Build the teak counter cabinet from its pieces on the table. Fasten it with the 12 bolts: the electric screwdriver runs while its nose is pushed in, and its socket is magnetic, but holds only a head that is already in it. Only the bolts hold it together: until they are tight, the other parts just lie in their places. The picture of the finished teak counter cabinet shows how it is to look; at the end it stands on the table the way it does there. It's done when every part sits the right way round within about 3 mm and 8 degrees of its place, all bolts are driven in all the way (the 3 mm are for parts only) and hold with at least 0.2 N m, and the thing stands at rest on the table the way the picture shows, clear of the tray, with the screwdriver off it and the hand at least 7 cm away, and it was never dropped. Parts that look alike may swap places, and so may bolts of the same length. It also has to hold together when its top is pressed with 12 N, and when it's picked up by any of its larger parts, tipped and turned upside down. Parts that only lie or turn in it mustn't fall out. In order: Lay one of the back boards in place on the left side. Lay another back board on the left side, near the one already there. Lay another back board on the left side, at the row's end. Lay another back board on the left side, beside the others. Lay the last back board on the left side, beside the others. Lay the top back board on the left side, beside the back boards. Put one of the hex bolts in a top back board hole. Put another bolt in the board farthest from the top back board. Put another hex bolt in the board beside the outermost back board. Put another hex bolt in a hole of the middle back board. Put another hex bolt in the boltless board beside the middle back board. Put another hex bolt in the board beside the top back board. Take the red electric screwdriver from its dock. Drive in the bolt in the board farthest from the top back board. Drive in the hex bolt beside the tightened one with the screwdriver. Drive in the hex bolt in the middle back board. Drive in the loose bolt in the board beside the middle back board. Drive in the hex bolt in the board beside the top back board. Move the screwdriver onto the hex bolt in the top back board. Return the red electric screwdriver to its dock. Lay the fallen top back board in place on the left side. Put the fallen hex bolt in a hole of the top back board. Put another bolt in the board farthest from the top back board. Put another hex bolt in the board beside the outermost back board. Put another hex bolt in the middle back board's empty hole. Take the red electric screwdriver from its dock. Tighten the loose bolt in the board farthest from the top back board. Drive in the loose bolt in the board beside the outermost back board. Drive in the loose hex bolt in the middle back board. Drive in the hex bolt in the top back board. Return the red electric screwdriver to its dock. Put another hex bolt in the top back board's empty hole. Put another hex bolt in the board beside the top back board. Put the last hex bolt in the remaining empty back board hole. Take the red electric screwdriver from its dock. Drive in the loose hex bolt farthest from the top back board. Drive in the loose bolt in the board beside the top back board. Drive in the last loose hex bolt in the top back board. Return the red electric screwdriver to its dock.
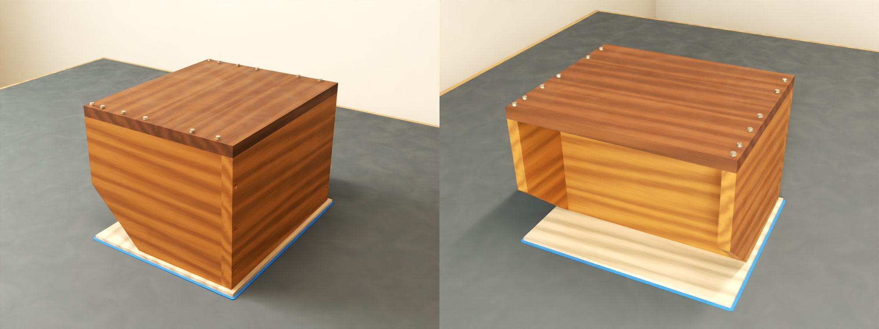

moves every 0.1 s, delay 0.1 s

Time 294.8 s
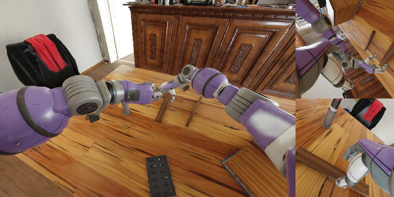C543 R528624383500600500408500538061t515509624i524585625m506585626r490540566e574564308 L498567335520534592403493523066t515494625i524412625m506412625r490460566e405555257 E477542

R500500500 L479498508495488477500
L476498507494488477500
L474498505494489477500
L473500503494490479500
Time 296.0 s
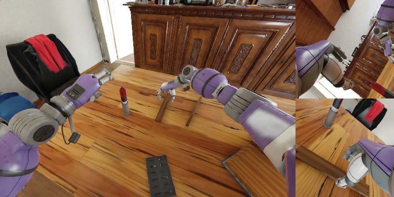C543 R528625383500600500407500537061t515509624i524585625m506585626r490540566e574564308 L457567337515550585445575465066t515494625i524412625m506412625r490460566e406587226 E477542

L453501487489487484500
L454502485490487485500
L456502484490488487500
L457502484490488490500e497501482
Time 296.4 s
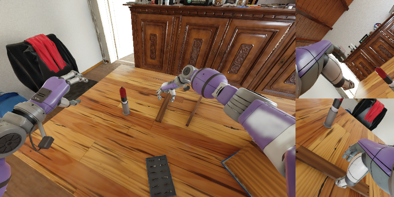C543 R528625383500600500407500537061t515509624i524585625m506585626r490540566e574564308 L437568331514560579473579444066t515494625i524412625m506412625r490460566e405589215 E477542

L456501483491488491500
L455499481491488491500
L457498480491488493500
L459499479491488494500
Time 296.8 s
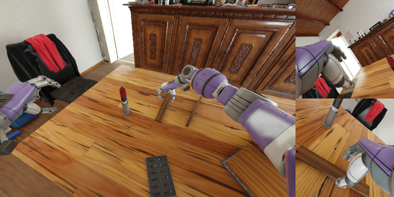C543 R529624383500600500407500537061t515509624i524585625m506585626r490540566e574564308 L415568322510570570498571430066t515494625i524412625m506412625r490460566e401587205 E477542

L458498478492488495500
L458497477492488496500e492490484
L457496476492487498500
L459495475493487499500
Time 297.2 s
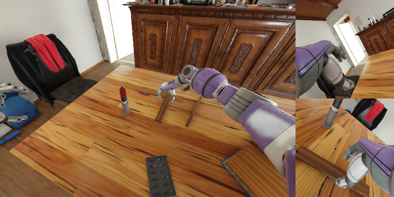C543 R529624383500600500407500537061t515509624i524585625m506585626r490540566e574564308 L399568313505577564514563423066t515494625i524412625m506412625r490460566e398583199 E477542

L461495475493488500500
L465495477494489500500
L472496482495491500500
L481498487496494501500
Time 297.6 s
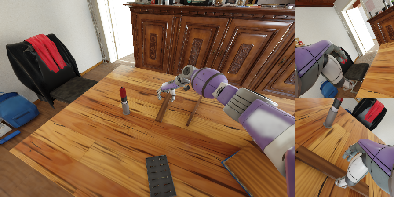C543 R529624383500600500407500537061t515509624i524585625m506585626r490540566e574564308 L381566302495583556529555422066t515494625i524412625m506412625r490460566e395578192 E477542

L490499493498497501500
hold
hold
hold
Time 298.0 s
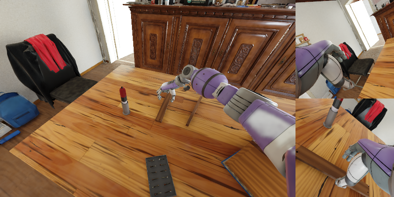C543 R529624383500600500407500537061t515509624i524585625m506585626r490540566e574564308 L376565298491585553533552421066t515494625i524412625m506412625r490460566e394576190 E477542

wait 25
R500501500
R500504500
R500509500
R500514500
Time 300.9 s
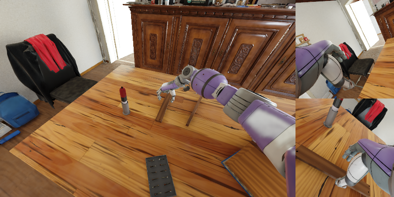C543 R529626383500600500407500537061t515509624i524585625m506585626r490540566e574565308 L376565298491585553533552421066t515494625i524412625m506412625r490460566e394576190 E477542

R500517500
R500518500500499500500
R500517500
R500514500
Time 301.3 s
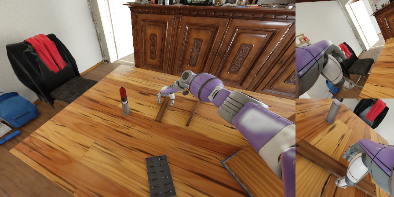C543 R529633383499600500407499537061t515509624i524585625m506585626r490540566e570567309 L376565298491585553533552421066t515494625i524412625m506412625r490460566e394576190 E477542

R501509500
R500506500
hold
R500501501
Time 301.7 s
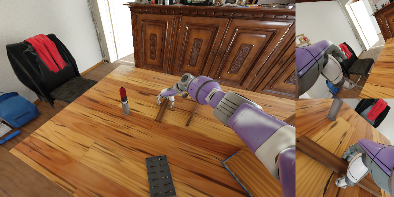C543 R529637383500600500407500537061t515509624i524585625m506585626r490540566e567568309 L376565298491585553533552421066t515494625i524412625m506412625r490460566e394576190 E477542

hold
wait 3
Rt500503500i500497500m500497500
Rt500505500i500495500m500495500
Rt500505500i500495500m500495500
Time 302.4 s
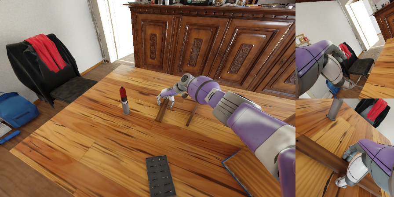C543 R529637384500600500407500537058t515510624i524583625m506583626r490540566e566568309 L376565298491585553533552421066t515494625i524412625m506412625r490460566e394576190 E477542

Rt500505500i500495500m500494500
Rt500504500i500495500m500494500
Rt500504500i500495500m500494500
Rt500504500i500495500m500494500
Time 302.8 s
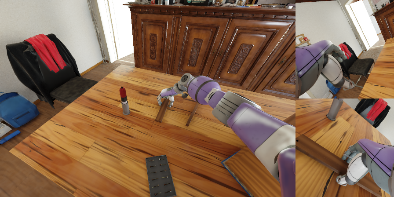C543 R529637384500600500407500537045t515516624i524577625m506576626r490540566e566568309 L376565298491585553533552421066t515494625i524412625m506412625r490460566e394576190 E477542

Rt500504500i500495500m500494500
Rt500504500i500495500m500494500
Rt500504500i500495500m500500499
Rt500504500i500495500
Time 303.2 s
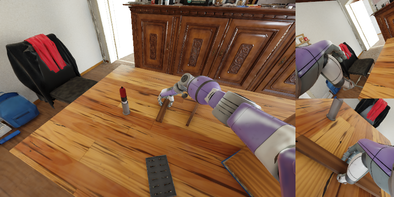C543 R529637384500600500407500537035t515520624i524571625m506570626r490540566e566568309 L376565298491585553533552421066t515494625i524412625m506412625r490460566e394576190 E477542

Rt500501500i500499500m500497499
Rt501514497i499493498m500490498r500500498
Rt502528492i498486496m499484495r500500497
Rt504538486i498481494m499481493r500500497
Rr500500497
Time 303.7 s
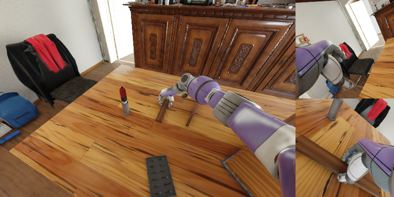C543 R529637384500600500407500537031t515522624i523569625m506569625r490540564e566568309 L376565298491585553533552421066t515494625i524412625m506412625r490460566e394576190 E477542

R500500500t504537486i498481494m500480492r500500497
Rr500500497
Rr500500497
Rr500501497
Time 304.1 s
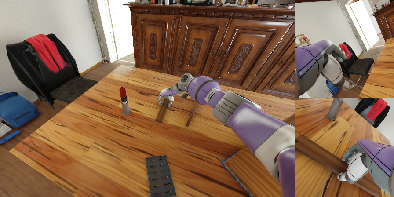C543 R529637384500600500407500537030t515523624i524568625m507568625r490540560e566568309 L376565298491585553533552421066t515494625i524412625m506412625r490460566e394576190 E477542

Rr500501497
hold
Rr500501498
hold
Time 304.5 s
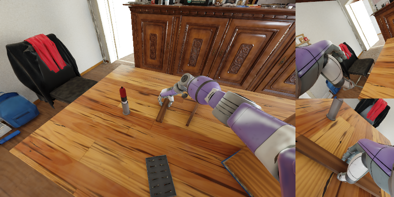C543 R529637384500600500407500537030t515523624i524568625m507568625r490542556e566568309 L376565298491585553533552421066t515494625i524412625m506412625r490460566e394576190 E477542

Rr500501499
Rr500501500
hold
hold
hold
hold
hold
hold
Rm498480492
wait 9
E509488
E526463
E545433
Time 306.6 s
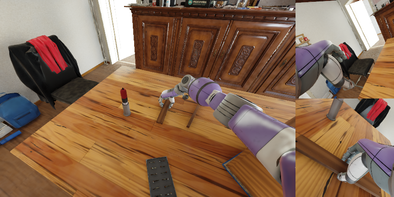C541 R532637383500600500408500538030t515523624i524568625m507568625r490543556e568569307 L377566300492585553532552421066t515494625i524412625m506412625r490460566e394576191 E478541

E557414
Ri498482494 E556416
E541438
hold
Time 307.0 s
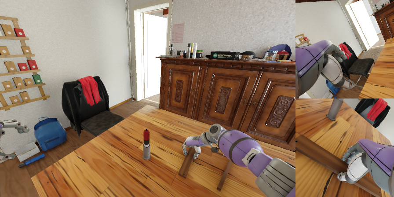C522 R566645370500600500419500558030t515523624i524568625m507568625r490543556e584577289 L397573325504585553513552416066t515494625i524412625m506412625r490460566e388584215 E491521

Rt504537485
hold
hold
hold
hold
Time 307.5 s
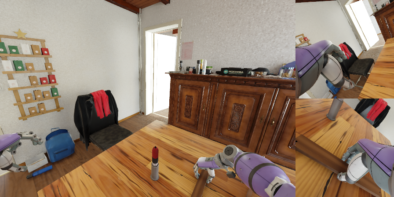C517 R573647367500600500422500562030t515523624i524568625m507568625r490543556e587579284 L402575330507585553509552415066t515494625i524412625m506412625r490460566e388586221 E494517

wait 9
Rm498480491
hold
hold
R500500500
hold
hold
hold
hold
L500499500499500499500t500497500i500503500m500503500
R500497500m501480491 L505497503498500496500t500493500i500504500r500500499
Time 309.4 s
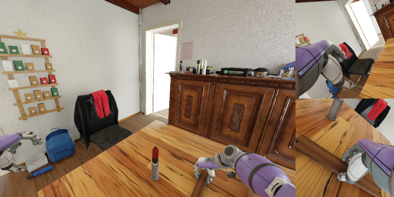C517 R573647367500600500422500562030t515523624i524568625m505568625r490543556e587579284 L402575330507585553509552415066t515494625i524412625m506412625r490460566e388586221 E494517

R500492500 L512494508496500492500t501484499i500508500m500508499r500500497
R500485500e511492497 L520490514493499487500t502476497i499512499m500512498
R500477501 L526487518492499483500t500505500i500499500m500499500r500500501
R497471501498502501500 L530485519491499480500
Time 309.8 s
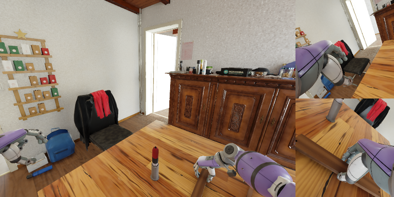C517 R573644367500600500422500562030t516523624i524568625m507568625r490543556e590577284 L407573333517586547515545412043t516478624i523421625m506421624r490460564e387584228 E494517

R492468501496504503500 L531485520490499479500
R484464501492508507500 L533484521489499478500
R477462501488512511500 L535483523488499477500i500499500
R472462501486514513500 L536483523488499477500
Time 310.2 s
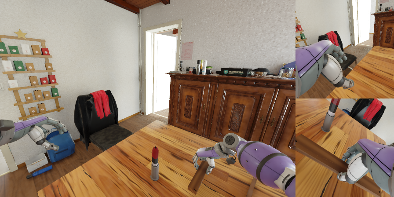C517 R569630367494600494426500567030t516523624i524568625m507568625r490543556e594572283 L422566341544583534528524407060t515491625i524416625m506416625r490460566e392581247 E494517

R470463502485515513500 L535485522489499477500
R471465502484515513500 L534486521490499478500
R471467501485515513500 L532486521490498479500
R472467501486515513500e497490505 L533486520490498479500
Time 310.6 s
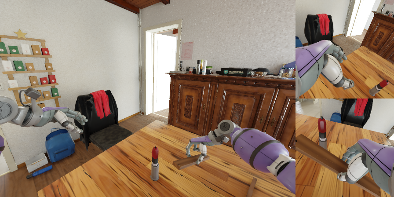C517 R556613367472593476443504582030t516523624i524568625m507568625r490543556e591568287 L438559351570568521532496405061t515491625i524416625m506416625r490460566e402578264 E494517

R472466501486514513500 L533486520490499479500
R471465500485515513500 L534486521489499478500
R468465500484516514500 L536487521488498477500
R470465500484516514500t504537486 L536486521489498477500
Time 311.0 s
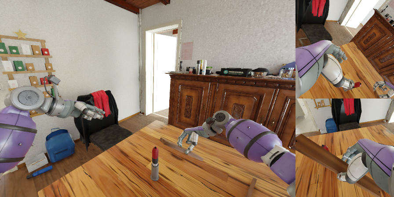C517 R542598367448578466461514591030t516523624i524568625m507568625r490543556e590565289 L454552360589544513528470409061t515491625i524416625m506416625r490460566e414575276 E494517

R470465500484515514500 L536486522490498477500
R471466500485515513500 L535487521490498478500
R471467499485515513500e502494501 L534488520490499479500
R473469499486514513500 L530489517491499482500e519493510
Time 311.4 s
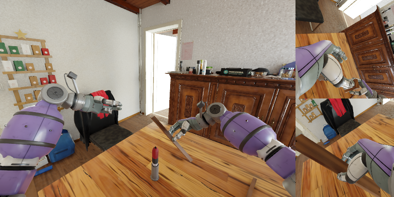C517 R527582367426556464478530593030t516523624i524568625m507568625r490543556e589563291 L471545369599512510515447416061t515491625i524416625m506416625r490460566e427573284 E494517

R473468498486514513500 L525491513492499485500e509493506
R470466498485515513500 L516494509495499490500
R468466498484516513500 L508497505497499495500e500497501
R469467498485515513500 L502498502499499498500
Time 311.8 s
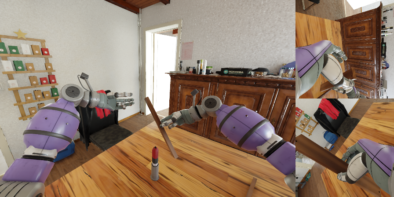C517 R514566366410533472490547588030t516523624i524568625m507568625r490543556e589560291 L482540375599491510502436423061t515491625i524416625m506416625r490460566e433569287 E494517

R472469497486514513500t505537486
R480478498489510509500
R488486499493507506500
R494493500
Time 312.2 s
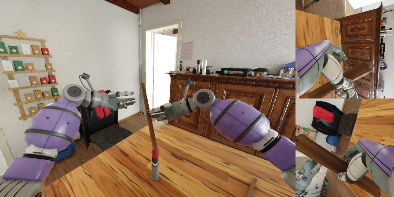C517 R502553366402513486497563578030t516523624i524568625m507568625r490543556e588558292 L482539376599489511501435424061t515491625i524416625m506416625r490460566e432569287 E494517

Rm498480491
hold
hold
Rt503537485
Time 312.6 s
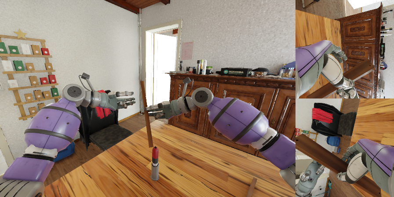C517 R501551366401510489498565576030t517523624i524568625m506568625r490543556e587558293 L482539376599489511501435424061t515491625i524416625m506416625r490460566e432569287 E494517

hold
hold
hold
Rt503537486
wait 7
Rt502537486
hold
hold
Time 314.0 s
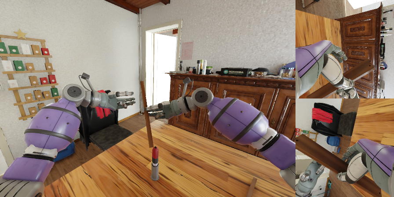C517 R501551366401510489498565576030t516523624i524568625m506568625r490543556e587558293 L482539376599490511501435424061t515491625i524416625m506416625r490460566e432569287 E494517

Ri498482495
hold
hold
hold
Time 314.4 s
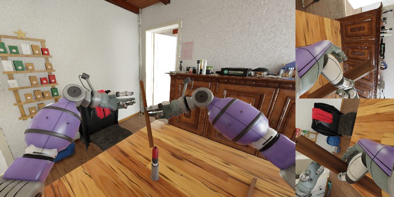C517 R501551366401510489498565576030t515523624i524568625m506568625r490543556e587558293 L482539376599490511501435424061t515491625i524416625m506416625r490460566e432569287 E494517

Ri497482494
hold
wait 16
L503500500
L506499500e498497500
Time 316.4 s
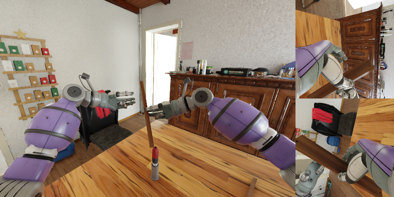C517 R501551366401510489498565576030t515523624i523568625m506568625r490543556e587558293 L482539376599490511501435424061t515491625i524416625m506416625r490460566e432569287 E494517

L511499501499500500500
L515498502498500500500e501494503
L518499502497500500500
L517498502
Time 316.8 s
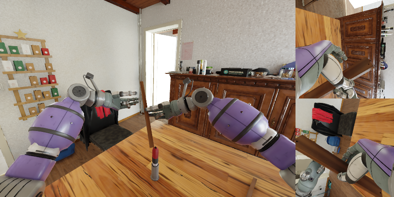C517 R501551366401510489498565576030t515523624i523568625m506568625r490543556e587558293 L487539376599490511501434425061t515491625i524416625m506416625r490460566e433567288 E494517

L515498502
L512499501
L508499501
L505500501
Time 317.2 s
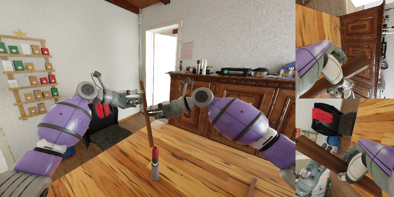C517 R501551366401510489498565576030t515523624i523568625m506568625r490543556e587558293 L493538377599490511501433426061t515491625i524416625m506416625r490460566e436566289 E494517

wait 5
Li500501500
Rt502537486 Lt500495500i500505500m500505500
hold
Li500505500m500505500
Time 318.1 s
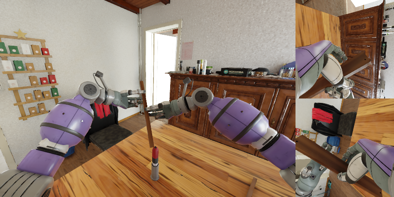C517 R501551366401510489498565576030t515523624i523568625m506568625r490543556e587558293 L495538377599490511501433426059t515491625i524417625m506416625r490460566e437566289 E494517

Lt500496500i500505500m500505500
Rt504537486 Lt500496500i500505500m500505500
Lt500496500i500505500m500505500
Lt500496500i500505500m500505500
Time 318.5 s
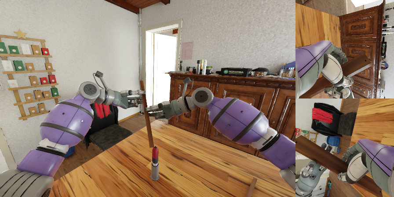C517 R501551366401510489498565576030t514523624i523568625m506568625r490543556e587558293 L495538377599490511501433426046t515485625i524424625m506424625r490460566e437566289 E494517

Lt500496500i500505500m500505500
Lt500496500i500505500m500504500
Lt500495500i500505500m500504500
Lt500499500i500505500m500505500
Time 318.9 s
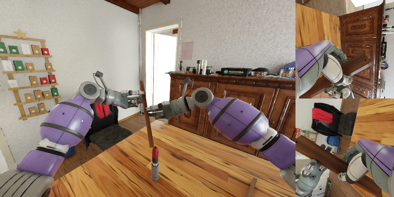C517 R501551366401510489498565576030t515523624i523568625m506568625r490543556e587558293 L495538377599490511501433426036t515481625i524430625m506429625r490460566e437566289 E494517

Lt500498500i500501500m500501500
Lt501483496i499507498m500506498r500500499
Lt503468490i498513496m499512495r500500497
Lt504461485i498518494m499517493
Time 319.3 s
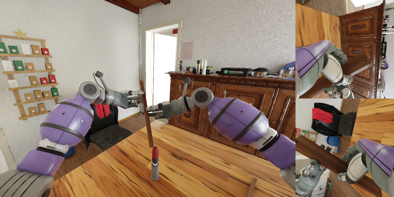C517 R501551366401510489498565576030t515523624i523568625m506568625r490543556e587558293 L495538377599490511501433426033t515480625i524432625m506431625r490460566e437566289 E494517

Lt504463486r500500497
Lt504463486i498520493m500519492r500500497
hold
Lr500500497
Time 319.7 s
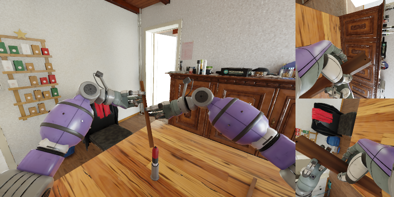C517 R501551366401510489498565576030t515523624i523568625m506568625r490543556e587558293 L495538377599490511502433426030t515477624i524432625m506431625r490460562e437566289 E494517

Lt504462485
Lr500499497
hold
Rt501522494i499490497m500488495 Lr500499498
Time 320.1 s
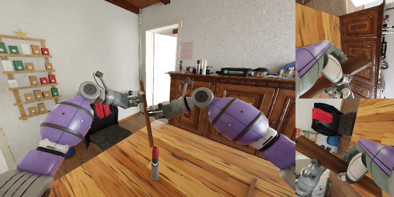C517 R501551366401510489498565576030t515523624i523568625m506568625r490543556e587558293 L495538377599490511501433426030t516477624i524432625m507432625r490459558e437566289 E494517

Rt500502500i500499500m500499500 Lr500499499
Rt500499500i500501500m500501500 Lr500499499
Rt500499500i500501500m500501500 Lr500499499
Rt500499500i500502500m500501500
Rt500498500i500502500m500502500 Lr500499499
Rt500493500i500508500m500507500r500499503
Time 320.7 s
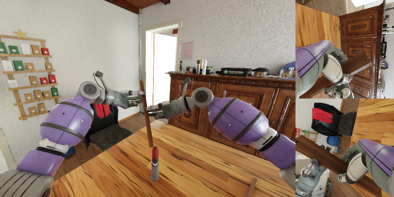C517 R501551366401510489498565576036t515520624i524571626m506571626r490543556e587558293 L495538377599490511501433426030t516477624i524432625m507432625r490457556e436566289 E494517

Rt500490499i500512499m500514499r500499505
Rt500491500i500510500r500499505
Rt500495500m500506500r500499505
Rr500499505
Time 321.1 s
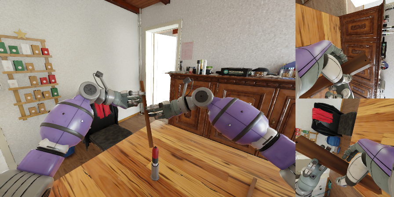C517 R501551366401510489498565576058t515510624i524583625m506584625r490542561e587558293 L495538377599490511502433426030t515477624i524433625m507432625r490457555e437566289 E494517

Rr500499504
hold
Lt506462485m498519492
hold
hold
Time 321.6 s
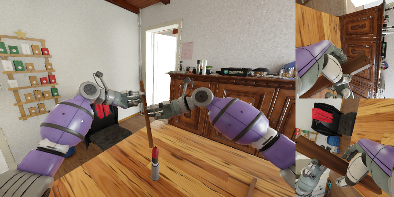C517 R501551366401510489498565576059t515509624i524583626m506584625r490541566e587558293 L495538377599490511501433426030t515477624i524433625m507432625r490457555e437566289 E494517

hold
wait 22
R501500500
R504500501 Lt506462485
R510499501
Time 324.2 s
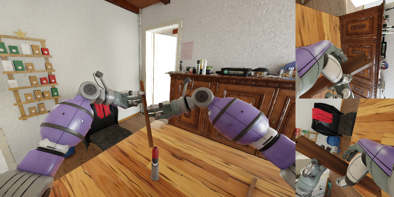C517 R501551366401510489498565576059t515509624i524583626m506584625r490541566e587558293 L495538377599490511501433426030t515477624i524432625m506432625r490457555e437566289 E494517

R518498502
R524498503
R526498503
R523497502
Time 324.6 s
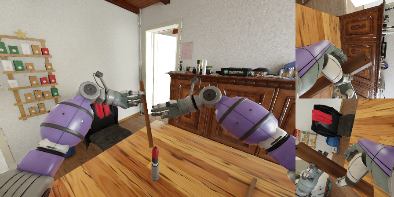C517 R509550367401510489498565576059t515509624i524583626m506584625r490541566e590558291 L495538377599490511501433426030t516477624i524432625m506432625r490457555e436566289 E494517

R516498502
R508499501
R503499501
hold
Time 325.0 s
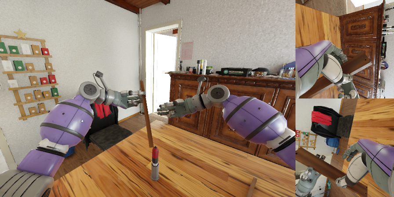C517 R515549368401510489498565576059t515509624i524583626m506584625r490541566e592557289 L495538377599490511501433426030t516477624i524432625m506432625r490457555e436566289 E494517

hold
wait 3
R503501500
R511503501502502500500 Lt505462485
R524506502504505499500
